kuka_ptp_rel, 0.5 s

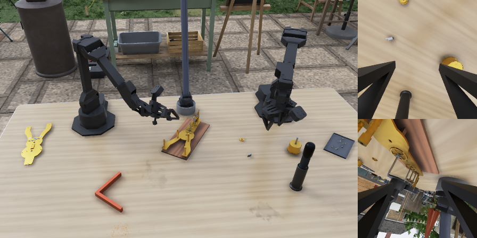R joints 54 3 135 90 41 25, 171 -84 90, -24 79 -56, -75 -52 -41, 66. L joints 27 -2 106 0 76 -130, 365 317 153, 0 0 -100, -40 92 0, 60. Camera 1282 -183 918, -79 9 -60, 11 99 0

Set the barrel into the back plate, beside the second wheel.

L: PTP_REL {A1 -16.34, A2 -4.83, A3 7.56, A4 -0.13, A5 -3.04, A6 0.94}
